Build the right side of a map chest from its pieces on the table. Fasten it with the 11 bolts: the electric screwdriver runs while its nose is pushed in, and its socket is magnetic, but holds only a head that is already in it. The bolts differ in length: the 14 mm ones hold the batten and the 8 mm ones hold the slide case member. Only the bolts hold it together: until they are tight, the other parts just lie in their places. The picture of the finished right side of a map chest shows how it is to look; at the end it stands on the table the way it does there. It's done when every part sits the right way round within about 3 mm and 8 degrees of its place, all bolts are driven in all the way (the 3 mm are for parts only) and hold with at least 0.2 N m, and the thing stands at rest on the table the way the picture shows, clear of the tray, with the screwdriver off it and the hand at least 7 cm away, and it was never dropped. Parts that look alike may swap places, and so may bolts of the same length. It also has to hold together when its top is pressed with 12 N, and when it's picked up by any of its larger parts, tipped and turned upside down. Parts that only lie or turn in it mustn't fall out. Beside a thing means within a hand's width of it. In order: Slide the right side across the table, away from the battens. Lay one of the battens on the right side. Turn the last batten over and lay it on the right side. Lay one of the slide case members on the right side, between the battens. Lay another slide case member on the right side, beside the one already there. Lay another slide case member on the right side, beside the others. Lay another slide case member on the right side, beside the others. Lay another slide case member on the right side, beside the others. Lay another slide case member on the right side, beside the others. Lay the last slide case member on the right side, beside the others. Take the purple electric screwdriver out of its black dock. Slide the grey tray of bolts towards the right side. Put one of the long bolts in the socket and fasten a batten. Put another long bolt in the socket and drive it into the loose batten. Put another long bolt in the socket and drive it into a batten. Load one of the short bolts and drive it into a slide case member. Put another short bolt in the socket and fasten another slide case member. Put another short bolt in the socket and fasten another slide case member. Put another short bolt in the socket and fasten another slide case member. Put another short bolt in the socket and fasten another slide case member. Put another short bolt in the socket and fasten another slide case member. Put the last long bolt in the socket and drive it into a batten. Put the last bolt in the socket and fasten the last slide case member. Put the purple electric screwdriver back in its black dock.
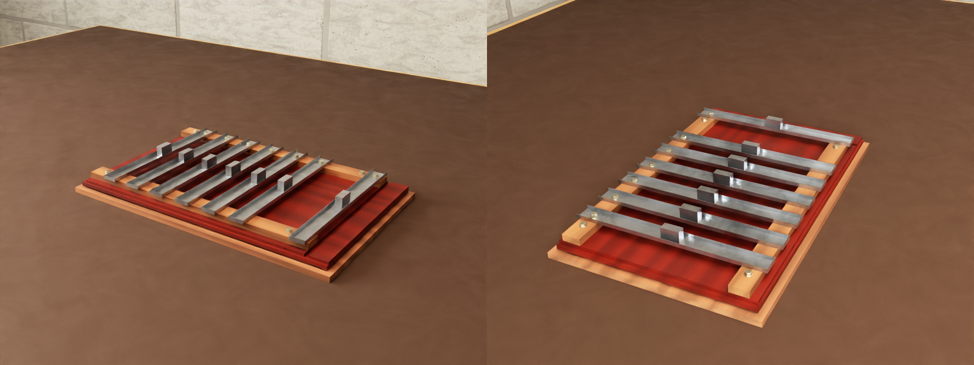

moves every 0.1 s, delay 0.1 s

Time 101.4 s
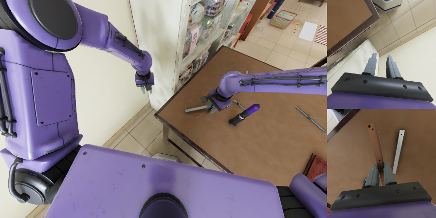C562 R563634323500600500454500589018e601525270 L475635354499600500401499487029e451519302

R474499515500493500500 L467500493500493500500
R479500512500494500500 L474500494500495500500
R485500508 L482500495500496500500
R493500504 L492500497500498500500
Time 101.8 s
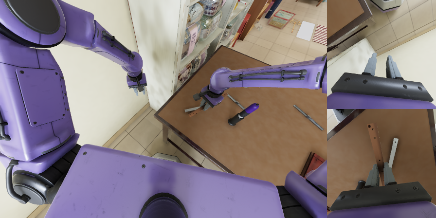C562 R556634327501600499448501585018e598527275 L465635352499600500402499480029e448517300

L496499499
hold
hold
L500500500
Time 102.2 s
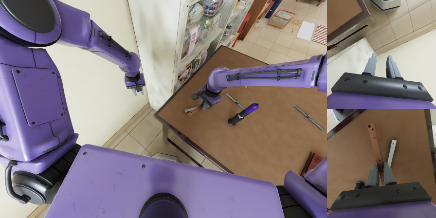C562 R554634328500600500447500585018e596528276 L463635352499600500402499479029e446516300

L501500500
hold
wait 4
R505500500500502500500
R514499501500505500500
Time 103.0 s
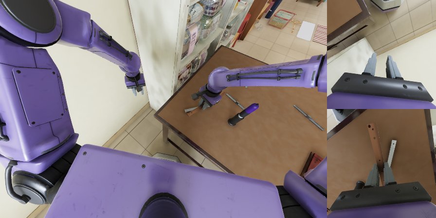C562 R554634328500600500447500585018e596528276 L464635352499600500402499479029e446516300

R530499504500509500500
R546500507500514500500e521504486
R553501508500516500500
R548502507500515500500
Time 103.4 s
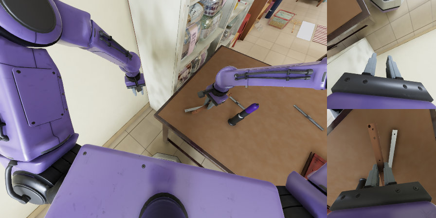C562 R564634329500600500456500590018e599528274 L464635352499600500402499479029e446516300

R535501504500510500500
R519500502500506499500
hold
hold
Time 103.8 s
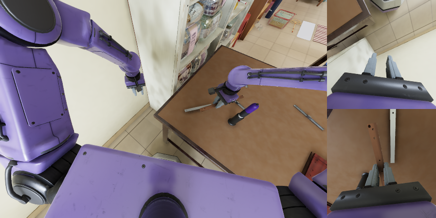C562 R575634331500600500467500594018e604529270 L464635352499600500402499479029e446516300

hold
hold
hold
R500500500
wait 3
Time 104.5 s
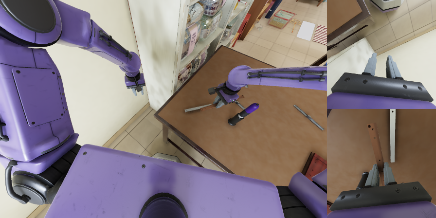C562 R575634331500600500468500595018e604529270 L464635352499600500402499479029e446516300

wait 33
R498499501500501501500 L501499500500501499508
R494496503500503505500 L504498499500503495500
R487491507500507510500 L510496498501506490500
R477484512499512517500e515512496 L517492497501511482500
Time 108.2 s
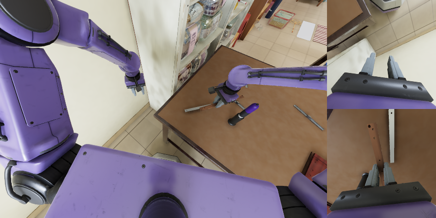C562 R574634331498600500469500595018e604529270 L464635352502600500402502480037e445516300

R466476517497518525500 L525489496503516474500
R455470522494523532500 L532486495505520465500
R447465525491527537500 L537484494508523460500
R443463526487528540500e513529508 L540482493512523456500
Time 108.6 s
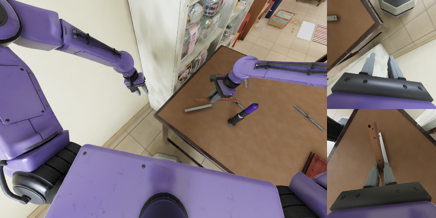C562 R563626337471596499489498599018e609533270 L473631350530595500405530498037e427518301

R442462526484527542500 L542480492515523455500
R444461527481525542500 L543477493518521455500
R444460528479523542500 L542476493520519455500
R444459528477520541500 L539476494522515456500
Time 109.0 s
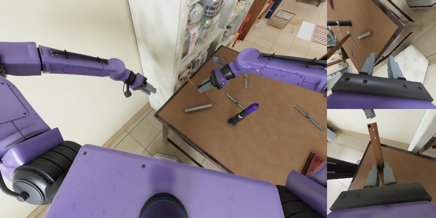C562 R545614345432573498516517597018e612542273 L487625347572570500433569528037e398538301

R445459527476517540500 L535477495523512456500
R449461524476514537500e491535522 L534477496525509456500
R456465521478511533500 L534479496525506457500
R466473516482507526500 L533480496524503460500
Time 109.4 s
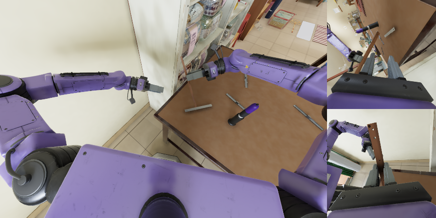C562 R528601353408538498519549585018e610552280 L500618345596529499476580555037e386565299

R477481511487505519500 L530482496522500463500
R486489506492502511500 L523486497517498471500
L516490497512498478500
L510494498507498487500
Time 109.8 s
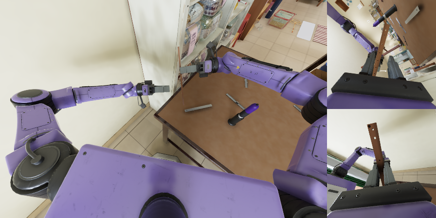C562 R520595357402518499511564576018e607559284 L509613344600491500506569573037e389583301

L505497498
hold
R500500500
hold
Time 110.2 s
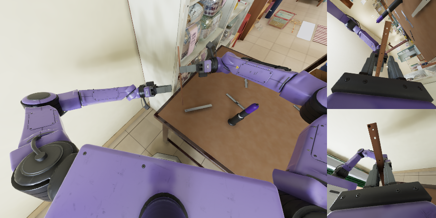C562 R520595357402518499511565575018e606560285 L510612343599483501510565576037e391588302

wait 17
L503500501
L507499501
L514497502
L519495503
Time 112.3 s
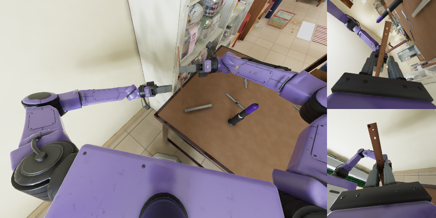C562 R520595357402518499511565575018e606560285 L511612343599483501510565575037e392588302

L523494503
L524494504
L522495503
L519496502
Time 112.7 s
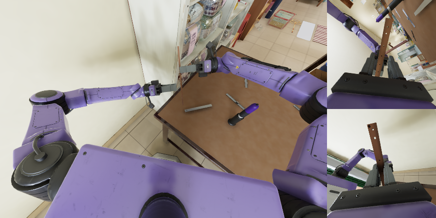C562 R520595357402518499511565575018e606560285 L518610344599483501511565576037e396589306

L513497501
L509498499
hold
hold
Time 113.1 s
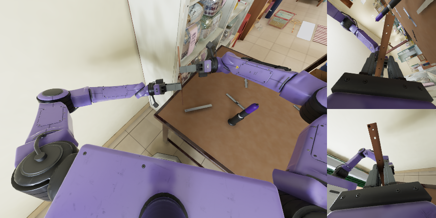C562 R520595357402518499511565575018e606560285 L523609345599483501511565576037e399590308

hold
hold
L500500500500500500462
hold
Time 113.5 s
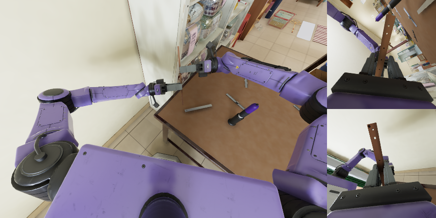C562 R520595357402518499511565575018e606560285 L523609345599483501510565576035e399590308

hold
hold
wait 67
R500500500500500500522
hold
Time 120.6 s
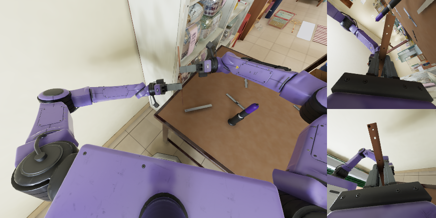C562 R520595357402518499511565576018e606560285 L523609345599483501511565576018e399590308

hold
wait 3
R502499499
R505498499
R511497499 L499500499
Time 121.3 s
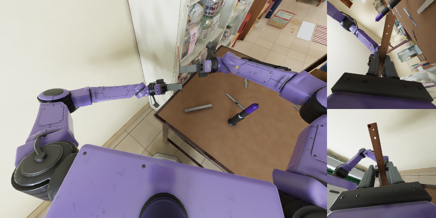C562 R520595357402518499511565575040e606560285 L523609345599483501510565576018e399590308

R519497498501500499500 L497501499
R526501496503500496500 L492502499500500502500
R529508494506499491500 L485505500500500505500
R528518492511497484500 L477508501500500512500
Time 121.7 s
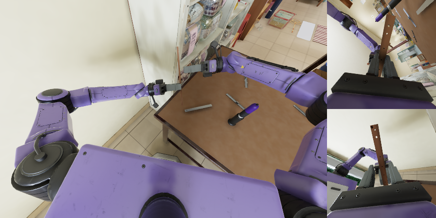C562 R526595356402520500512563577040e609559283 L522610344599484501510565575018e399590308

R526530489515494476500 L468513502500500520500
R524539486519491469486e502478491 L462516503500501528500
R523546485521489465500 L458519504500501536500
R522549485521486462500 L457521505500500541500
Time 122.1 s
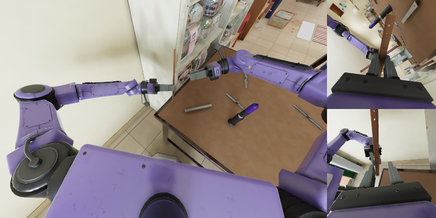C562 R534604353410545499521545587026e611554279 L512614345600506501496566575018e392581305

R521550485520484461500 L454521507500500544500
R520550485519481461500 L452521508500500546500
R519549485517480461500e474470507 L449520508500500547500
R519548485514478461500 L447521508500499548500
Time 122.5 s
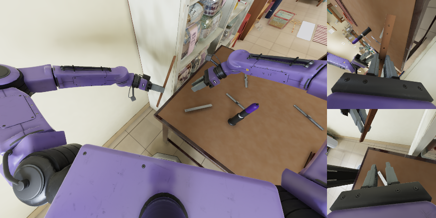C562 R541621348437578499517515597026e608544279 L498620346586550499467557575018e390558302

R519548485512477461500 L445521509500499548500
R518546485509477463500 L444521509500499547500
R517542486506478466500e450482518 L444521509500499547500
R515535488504482471500 L448519508500499545500
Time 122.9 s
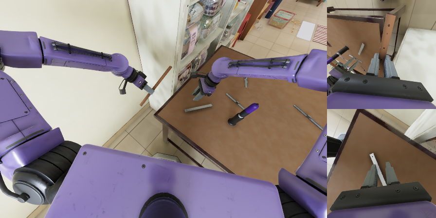C562 R547636343475597499495499600026e596536283 L481627349551586500443534575018e403532301

R512526491502486478500 L454516507500500541500
R508516494501491486500 L464513505500500534500
R505508497 L474509504500500525500
L483506502500500517500
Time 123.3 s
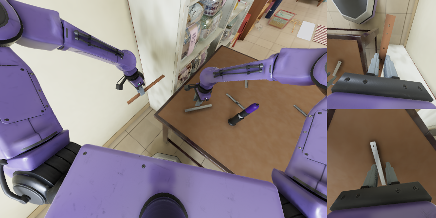C562 R551645340498600500479500598026e583533287 L467633351511599500434507575018e427519301

L491503502
hold
hold
hold
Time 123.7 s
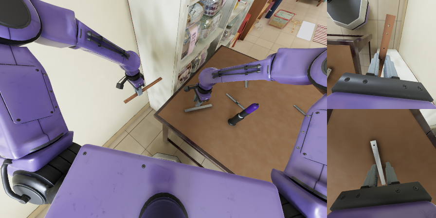C562 R551645340500600500478500598026e582533287 L464634352500600500433500575018e436518302

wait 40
R500501499
R502503498
R505506496
R510511494500499499500
R514516492
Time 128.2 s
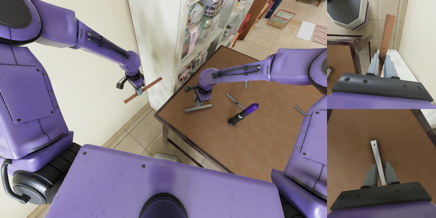C562 R551646340500600500478500598026e582533287 L464634352500600500433500575018e436518302

R516519491e510508501
R516519492500499500500
R512518493
R508515495
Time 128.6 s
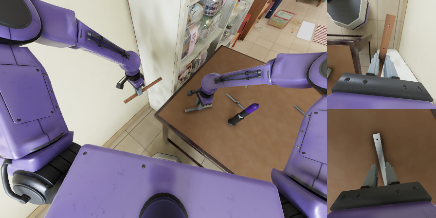C562 R556651337500600500477500597026e584535288 L464634352500600500433500575018e436518302

R503513497
R501509499
R501506500
R501503501
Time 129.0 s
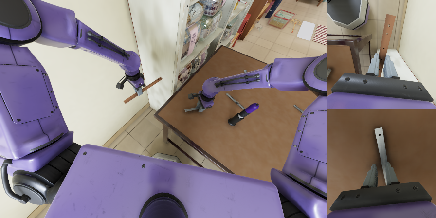C562 R558656336500600499477501597026e585537289 L464634352500600500433500575018e436518302

R501502502
R500501502
R499502503
R499503505
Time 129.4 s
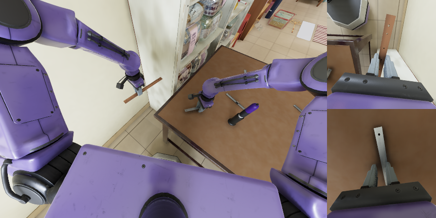C562 R558657337500600500477500597026e585538289 L464634352500600500433500575018e436518302

R498503506
R497503506
R495503506
R492501505
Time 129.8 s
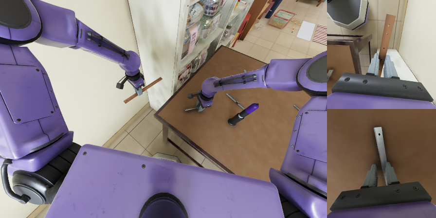C562 R558657338500600500477500597026e584539290 L464634352500600500433500575018e436518302

R488500504
R484499502
R483500502
R485500503
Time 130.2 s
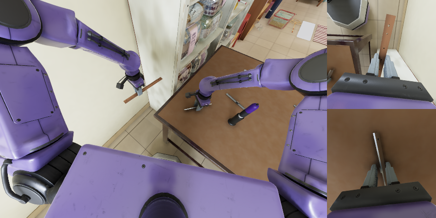C562 R554658340500600499477501597026e582540291 L464634352500600500433500575018e436518302

R489500505
R492499507
R494498508
R495497510
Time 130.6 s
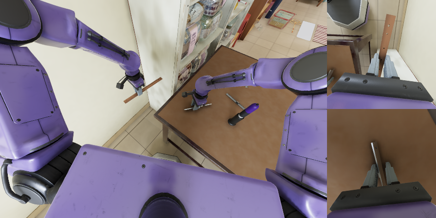C562 R550658341500600499477501597026e579541292 L464634352500600500433500575018e436518302

R496497511
R497496511
R498494511
R500489509e504499499
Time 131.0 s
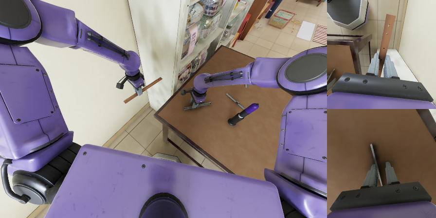C562 R549657344500600499477501597026e578542293 L464634352500600500433500575018e436518302

R503482505
R507476500
R510474495
R511477493500500500496
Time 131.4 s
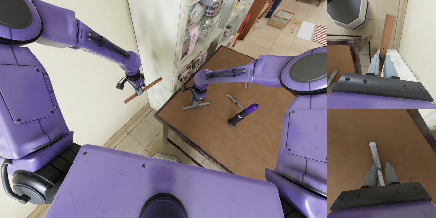C562 R549652346500600500477500597026e579541292 L464634352500600500433500575018e436518302

R510482493
R508488495
hold
hold
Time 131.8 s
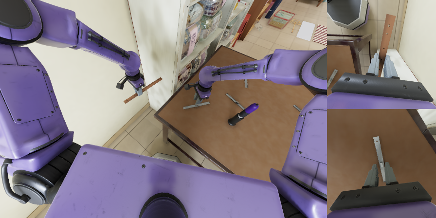C562 R552646344500600500477500597022e582535289 L464634352500600500433500575018e436518302

hold
hold
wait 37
R500500500500500500493
R501503500
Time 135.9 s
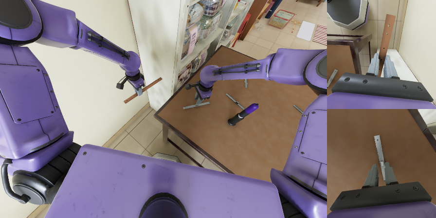C562 R553645344500600500477500597022e583535288 L464634352500600500433500575018e436518302

R503508500
R506515501
R508520502e504514506
R508524503
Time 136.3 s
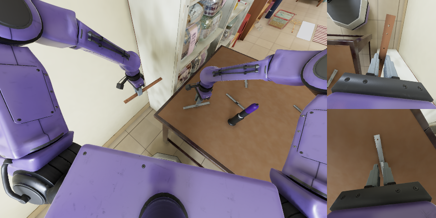C562 R554647344500600500477501597015e583536289 L464634352500600500433500575018e436518302

R507525502
R504521501
R502516500
R500511500
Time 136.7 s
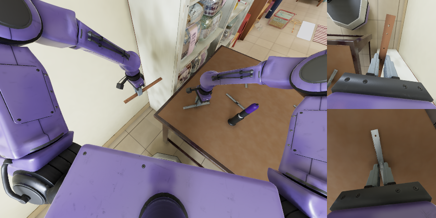C562 R556655345500600499477501597015e583541291 L464634352500600500433500575018e436518302

R500507500
hold
hold
hold
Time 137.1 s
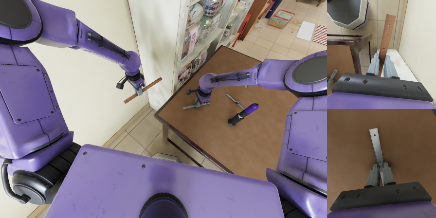C562 R556658345500600500477500597015e583543292 L464634352500600500433500575018e436518302

R500500500500499500485
hold
hold
hold
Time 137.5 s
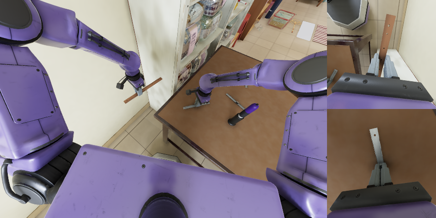C562 R556658345500600500476500597007e583543292 L464634352500600500433500575018e436518302

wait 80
R500499499 L502500499500502500500
R500496499 L506501498500505500500
R501491499 L513502496500510500500
R503484499 L522503495500516500500
R505476498e509485489 L531504493500524500500
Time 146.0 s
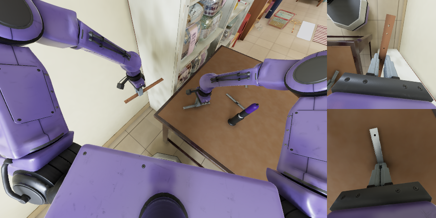C562 R556657345500600500476500597007e583542292 L465634351499600500437500578018e436518302

R509465494 L541505491500532500500
R512457491 L548506489500537500500
R515450487500499500500e519468472 L552507488501541500500
R518446485500498500500 L554508489501542499500
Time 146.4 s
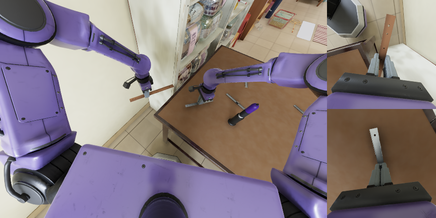C562 R559647343500600500476500597007e586536287 L477636348499600499464500593018e440520304

R520443483500497500500 L554509489500542499500
R522442483499497500500e522472461 L553509490500541499500
R522441483499497500500 L548507490500537499500
R523440484 L540505492500532499500
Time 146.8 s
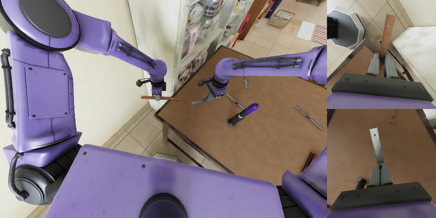C562 R565629339500600501474499596007e593525276 L494639345499600500510500599018e447525308

R523439485499497500500e518480460 L530503494500523499500
R522441485 L519502497500516500500
R520447486499497500500 L510501498
R517455488e509490471 L505500500501504500500
